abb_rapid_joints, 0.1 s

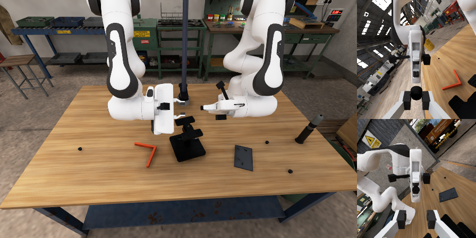R joints -34 -3 48 141 102 82 85, 489 -57 349, 0 100 -1, 71 -1 -71, 32. L joints 33 -2 -16 140 102 78 -5, 488 40 349, 0 -100 -1, -71 0 -71, 17. Camera 991 -105 770, -72 5 -69, 6 100 1
T_ROB_R: MoveAbsJ [-33.6,-3.3,47.7,141.1,102.3,82.4,85.5], vmax, fine, tool0;
T_ROB_R: g_MoveTo 32.0;
T_ROB_L: MoveAbsJ [33.4,-1.7,-16.4,140.4,102.3,78.4,-5.2], vmax, fine, tool0;
T_ROB_L: g_MoveTo 16.5;

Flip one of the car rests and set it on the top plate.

T_ROB_R: MoveAbsJ [-33.7,-3.3,47.4,141.3,102.0,82.7,85.3], vmax, fine, tool0;
T_ROB_L: MoveAbsJ [33.4,-2.1,-16.4,140.7,101.8,77.7,-4.7], vmax, fine, tool0;
T_ROB_L: g_MoveTo 12.8;
